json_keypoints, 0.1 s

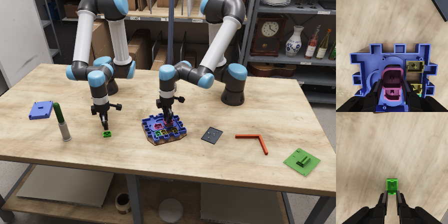R 499 -267 76, 1 0 -100, 93 37 1, 17. L 399 41 79, -1 -1 -100, 89 45 -1, 42. Camera 1449 198 917, -79 -11 -60, -14 99 0
{"right": {"points": [498.0, -267.7, 196.0, 481.6, -274.1, 75.8, 516.5, -260.4, 76.1]}, "left": {"points": [400.6, 42.5, 199.1, 426.8, 55.4, 78.7, 371.6, 27.5, 79.5]}}

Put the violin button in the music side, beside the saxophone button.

{"right": {"points": [497.9, -267.7, 196.0, 481.5, -274.1, 75.8, 516.4, -260.4, 76.2]}, "left": {"points": [399.5, 42.4, 195.4, 420.9, 52.8, 75.2, 376.4, 30.0, 75.6]}}
